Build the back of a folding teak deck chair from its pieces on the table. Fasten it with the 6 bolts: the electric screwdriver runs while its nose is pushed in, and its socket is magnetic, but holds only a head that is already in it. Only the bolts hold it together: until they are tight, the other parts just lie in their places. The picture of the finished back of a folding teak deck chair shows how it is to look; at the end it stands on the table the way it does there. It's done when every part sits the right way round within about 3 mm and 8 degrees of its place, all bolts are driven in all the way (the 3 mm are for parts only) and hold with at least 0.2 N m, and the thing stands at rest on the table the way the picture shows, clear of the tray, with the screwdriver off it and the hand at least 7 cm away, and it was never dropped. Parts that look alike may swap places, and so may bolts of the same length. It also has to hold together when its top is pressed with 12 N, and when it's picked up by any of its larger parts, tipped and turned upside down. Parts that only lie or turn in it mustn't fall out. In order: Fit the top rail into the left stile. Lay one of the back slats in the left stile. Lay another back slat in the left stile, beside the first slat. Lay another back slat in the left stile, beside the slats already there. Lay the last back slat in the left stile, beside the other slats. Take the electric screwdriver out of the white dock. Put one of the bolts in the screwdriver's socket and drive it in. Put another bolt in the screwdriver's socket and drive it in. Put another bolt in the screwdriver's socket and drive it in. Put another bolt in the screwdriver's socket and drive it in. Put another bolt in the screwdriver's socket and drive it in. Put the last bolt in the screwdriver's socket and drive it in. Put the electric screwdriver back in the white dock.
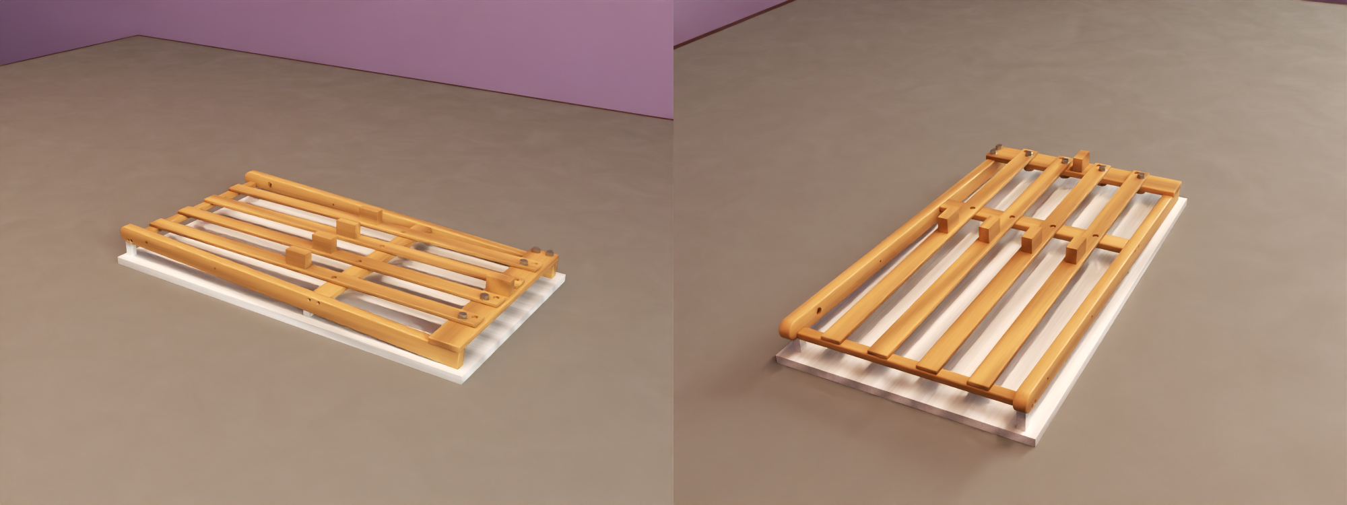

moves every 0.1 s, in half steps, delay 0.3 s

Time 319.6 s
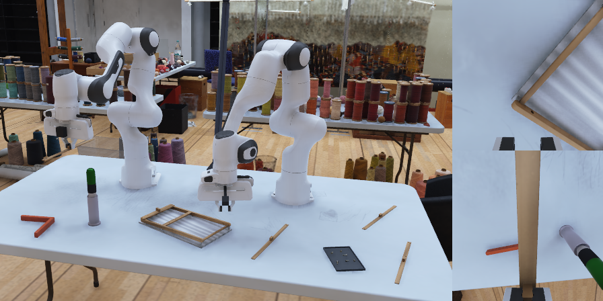C517 R354633681498600501595502470007e402538783 L506681645503600498400503502022e556542700

R538502483499462498500 L587500459502536499500
R537500484499462498500 L590502461502534499500
R536498482500462500500 L589508463501526502500
R537498479500462500500 L579512467500518500500
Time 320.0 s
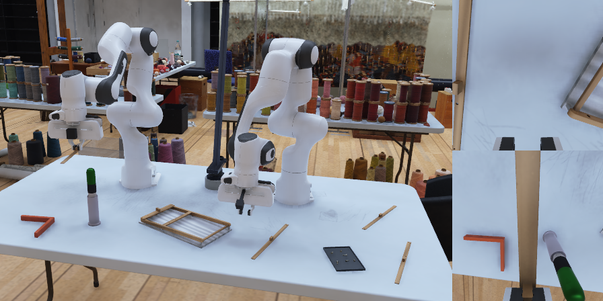C517 R362633677498600500600502498007e400538782 L524681637501600499404501529022e562541699

R538500481500462500500 L556522478
R538500481500462500500 L526530490499502498500e488514470
R538500481499462498500 L507524497
R538502481499462498500
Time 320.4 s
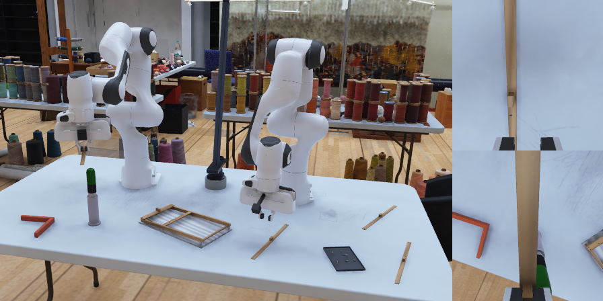C517 R370633673498600500597502526007e399538781 L542682630500600500412500548022e567541696

R536500482499462498500
R536500482500462500500 L498500501500500500500
R536498482500462500500
R536500482500462500500
